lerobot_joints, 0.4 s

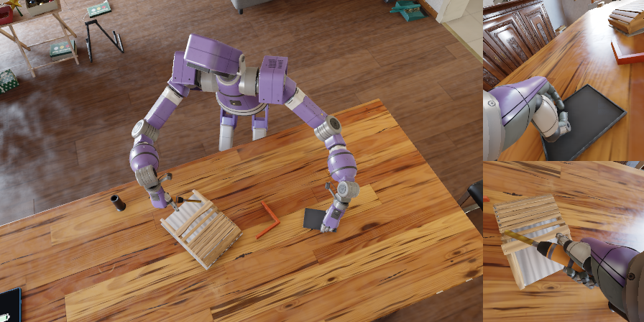R joints 84 34 -42 81 61 -104 28, 536 -204 919, -56 7 -83, 83 9 -55, 0, tips 66 96 78, 21 32 75, 5 28 62, -11 27 53. L joints 42 53 -7 63 85 -58 -37, 498 469 764, -5 -20 -98, -98 22 0, 1, tips 18 -35 106, 18 -59 108, 7 -43 74, -10 -40 66. Torso joints 419. Base. Camera 1213 343 2397, -51 -15 -84, -18 98 -7
{"right_j1.pos": 84.0, "right_j2.pos": 34.3, "right_j3.pos": -41.7, "right_j4.pos": 80.5, "right_j5.pos": 61.1, "right_j6.pos": -104.5, "right_j7.pos": 28.1, "right_grip.pos": 0, "right_thumb_x.pos": 66.1, "right_thumb_y.pos": 95.6, "right_thumb_z.pos": 78.4, "right_index_x.pos": 21.3, "right_index_y.pos": 31.6, "right_index_z.pos": 75.0, "right_middle_x.pos": 5.1, "right_middle_y.pos": 28.3, "right_middle_z.pos": 61.8, "right_ring_x.pos": -11.2, "right_ring_y.pos": 27.3, "right_ring_z.pos": 52.6, "left_j1.pos": 41.8, "left_j2.pos": 52.6, "left_j3.pos": -6.8, "left_j4.pos": 63.0, "left_j5.pos": 84.7, "left_j6.pos": -58.2, "left_j7.pos": -37.1, "left_grip.pos": 1, "left_thumb_x.pos": 17.6, "left_thumb_y.pos": -35.2, "left_thumb_z.pos": 106.2, "left_index_x.pos": 18.2, "left_index_y.pos": -58.6, "left_index_z.pos": 108.0, "left_middle_x.pos": 6.5, "left_middle_y.pos": -43.1, "left_middle_z.pos": 74.3, "left_ring_x.pos": -9.8, "left_ring_y.pos": -40.4, "left_ring_z.pos": 65.7, "t1.pos": 419.4, "forward.pos": 0.0, "left.pos": 0.0, "turn_left.pos": 0.0}

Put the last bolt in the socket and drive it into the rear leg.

{"right_j1.pos": 84.0, "right_j2.pos": 34.3, "right_j3.pos": -41.6, "right_j4.pos": 80.7, "right_j5.pos": 61.2, "right_j6.pos": -104.4, "right_j7.pos": 28.1, "right_grip.pos": 0, "right_thumb_x.pos": 64.4, "right_thumb_y.pos": 95.5, "right_thumb_z.pos": 79.9, "right_index_x.pos": 20.9, "right_index_y.pos": 31.5, "right_index_z.pos": 69.4, "right_middle_x.pos": 5.7, "right_middle_y.pos": 30.2, "right_middle_z.pos": 59.1, "right_ring_x.pos": -11.5, "right_ring_y.pos": 29.7, "right_ring_z.pos": 50.2, "left_j1.pos": 41.4, "left_j2.pos": 52.3, "left_j3.pos": -6.8, "left_j4.pos": 63.1, "left_j5.pos": 84.2, "left_j6.pos": -57.1, "left_j7.pos": -36.9, "left_grip.pos": 1, "left_thumb_x.pos": 17.8, "left_thumb_y.pos": -35.5, "left_thumb_z.pos": 105.5, "left_index_x.pos": 18.0, "left_index_y.pos": -58.7, "left_index_z.pos": 108.0, "left_middle_x.pos": 6.5, "left_middle_y.pos": -43.2, "left_middle_z.pos": 74.4, "left_ring_x.pos": -9.8, "left_ring_y.pos": -40.4, "left_ring_z.pos": 65.8, "t1.pos": 419.5, "forward.pos": 0.1, "left.pos": -0.1, "turn_left.pos": 0.0}
